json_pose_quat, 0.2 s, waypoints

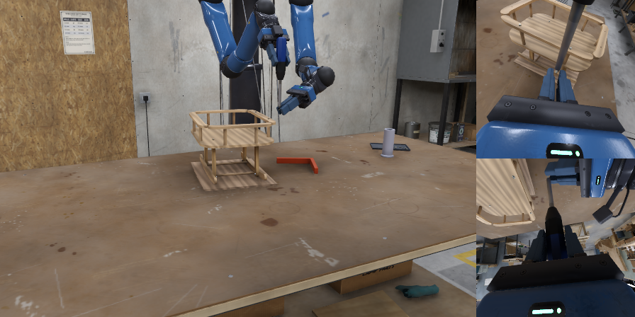R 651 -82 361, 61 8 -79, -14 99 0, 36. L 647 -70 196, 29 -83 -48, -94 -34 1, 11. Base. Camera 1982 -561 406, -94 23 -26, 24 97 0
{"right": {"position": [0.651, -0.082, 0.361], "rotation": [0.326, -0.067, 0.943, 0.021], "gripper": 0.036}, "left": {"position": [0.647, -0.070, 0.196], "rotation": [0.297, 0.703, -0.494, 0.417], "gripper": 0.011}, "base": [0.000, 0.000, 0.000]}

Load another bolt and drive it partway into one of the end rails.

{"right": {"position": [0.650, -0.082, 0.362], "rotation": [0.328, -0.066, 0.942, 0.022], "gripper": 0.000}, "left": {"gripper": 0.010}}
